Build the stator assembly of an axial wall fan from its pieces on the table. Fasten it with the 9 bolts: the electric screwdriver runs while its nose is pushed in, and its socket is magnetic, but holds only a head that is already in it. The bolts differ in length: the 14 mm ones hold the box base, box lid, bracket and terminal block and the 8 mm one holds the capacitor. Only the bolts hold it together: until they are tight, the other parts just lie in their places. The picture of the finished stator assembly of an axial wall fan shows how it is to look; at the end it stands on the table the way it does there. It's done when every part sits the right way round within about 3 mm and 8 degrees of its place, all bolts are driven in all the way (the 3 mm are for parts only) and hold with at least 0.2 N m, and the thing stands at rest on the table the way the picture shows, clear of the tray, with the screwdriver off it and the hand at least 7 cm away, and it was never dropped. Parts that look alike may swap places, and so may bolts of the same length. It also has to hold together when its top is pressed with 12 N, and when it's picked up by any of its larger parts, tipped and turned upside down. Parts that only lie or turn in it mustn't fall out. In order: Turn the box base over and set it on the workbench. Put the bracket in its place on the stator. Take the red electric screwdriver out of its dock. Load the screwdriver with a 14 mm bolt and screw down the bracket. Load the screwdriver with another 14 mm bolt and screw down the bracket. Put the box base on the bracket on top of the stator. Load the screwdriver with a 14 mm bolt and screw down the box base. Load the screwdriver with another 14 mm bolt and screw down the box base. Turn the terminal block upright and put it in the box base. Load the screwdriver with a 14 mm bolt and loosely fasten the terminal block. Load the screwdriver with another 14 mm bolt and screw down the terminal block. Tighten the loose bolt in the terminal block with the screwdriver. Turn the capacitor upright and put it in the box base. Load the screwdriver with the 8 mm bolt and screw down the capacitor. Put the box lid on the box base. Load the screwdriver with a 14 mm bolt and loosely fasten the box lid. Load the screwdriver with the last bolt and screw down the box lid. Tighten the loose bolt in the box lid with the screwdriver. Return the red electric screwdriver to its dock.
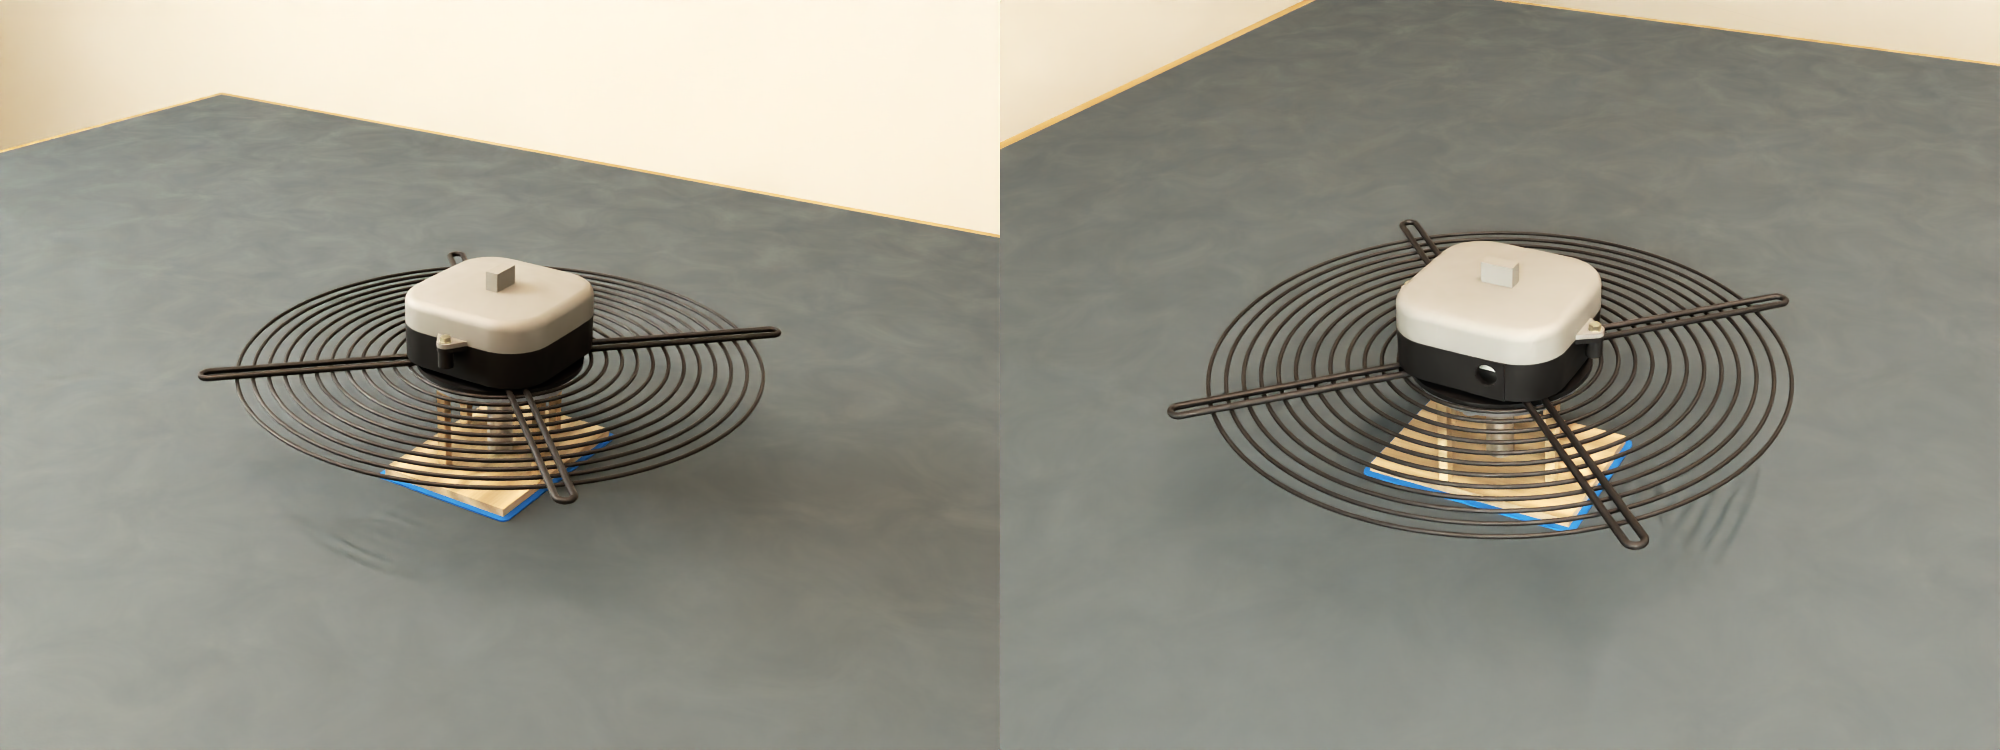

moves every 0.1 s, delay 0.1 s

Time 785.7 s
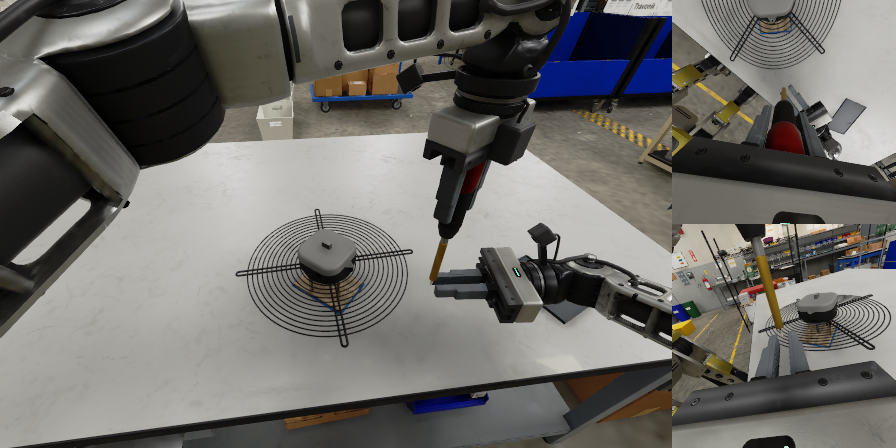C539 R540590322401510505505500600014e619560255 L537553322501600500580499560035e470509297 E500540

R545503512513496480500 L484496510500531500500
R548506516516494474500 L484500509500534500500
R549508518518492471500 L484499508500535500500
R550508518518490469500 L484499507500535500500
R549509518516488469500 L484499508500535501500
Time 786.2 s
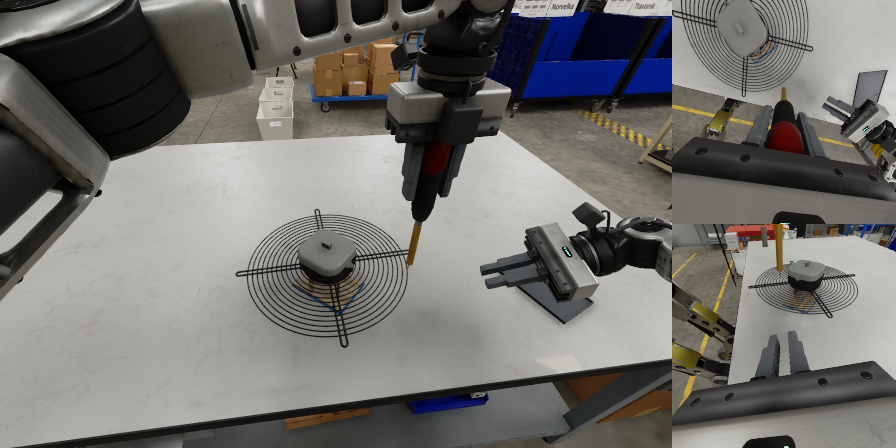C539 R564593328411545504492477597014e622551257 L528551328501600500600499509035e462509299 E500540

R549509518515486469500 L484499508501535501500
R550509518513484469500 L484499508500535500500
R552507518511482469500 L484498508500535500500
R552506517509481470500 L483498509500534500500
R553506517507480470500 L479500510500530500500
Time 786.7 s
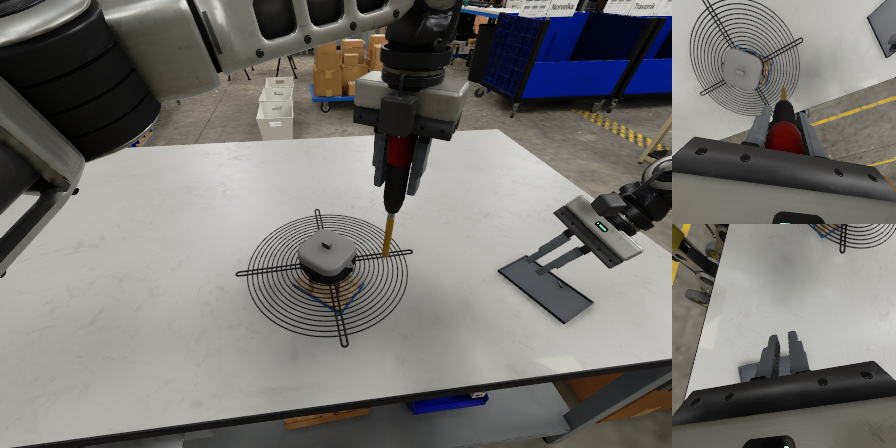C539 R592597338449586502450469581014e620545265 L520551332500600500584500446035e456510301 E500540

R552507517505480470500 L476503511500524500500
R544511515503482474500 L475506512500514500500
R534517511501485480500 L478507512500505500500
R520525507500490487500 L487504507
R507530504500495494500 L496501502
